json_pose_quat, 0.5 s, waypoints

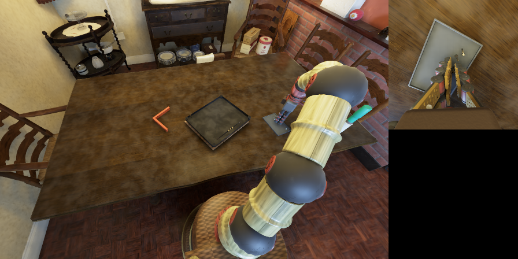R 508 -465 781, 0 0 -100, 64 -77 0, 6. Base. Camera 47 170 1528, 56 -13 -82, -22 -97 0
{"arm": {"position": [0.508, -0.465, 0.781], "rotation": [0.001, -0.941, -0.338, 0.002], "gripper": 0.006}, "base": [0.000, 0.000, 0.000]}

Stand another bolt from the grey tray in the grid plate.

{"arm": {"position": [0.507, -0.462, 0.794], "rotation": [-0.001, -0.941, -0.340, 0.001], "gripper": 0.004}}
